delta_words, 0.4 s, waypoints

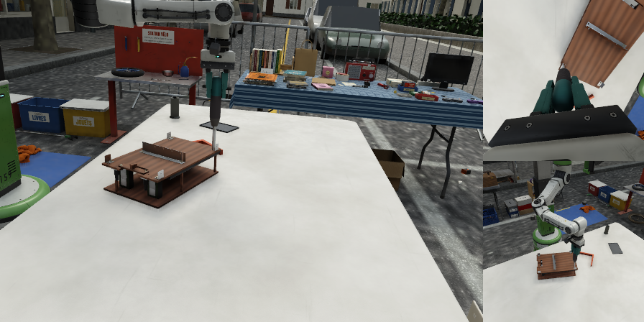R -58 246 1167, 1 100 -5, -99 0 -14, 32. Base. Camera 1266, 2 36 93, 100 -7 0

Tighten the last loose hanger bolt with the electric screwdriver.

R left 1 down 5 near 1 ccw 1 close 32 B500500500
